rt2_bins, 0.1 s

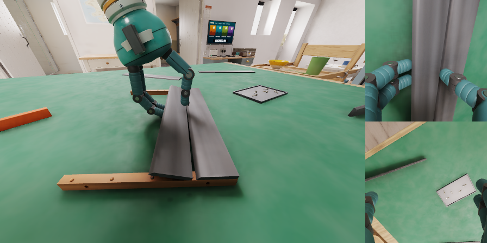R 432 -382 263, 0 0 -100, 0 100 0, 126, tips 0 -75 146, 12 74 147, -12 74 147. L 413 19 34, 1 -37 -93, 2 -93 37, 35, tips 0 27 145, 12 -26 147, -12 -25 147. Base. Camera 181 -1 140, 84 -1 -54, -1 -100 0

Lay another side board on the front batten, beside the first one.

0 128 128 128 128 128 128 0 128 128 128 128 128 128 128 128 128 128 127 128 128 128 128 184 128 128 128 128 128 128 128 128 128 128 128 128
